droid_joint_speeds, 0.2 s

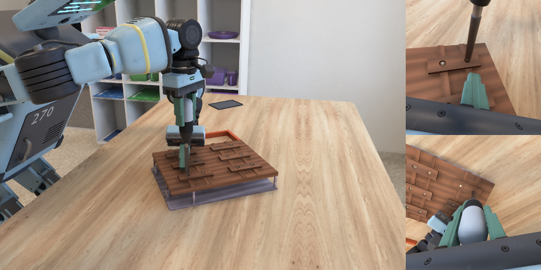R joints 136 20 -89 75 -79 99 -104, 583 -101 991, 1 0 -100, -34 -94 0, 36. L joints 119 25 -104 93 -71 24 -29, 558 -59 835, 15 -79 -60, -98 -18 -1, 0. Torso joints 332. Base. Camera 837 -894 1286, -24 90 -38, 97 25 -1

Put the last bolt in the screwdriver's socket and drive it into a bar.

[-0.02, 0.00, -0.01, 0.01, -0.01, -0.02, 0.01, 0.76, 0.00, 0.00, 0.00, 0.00, 0.00, 0.00, 0.00, 1.00, 0.000, 0.000, 0.000, 0.00]
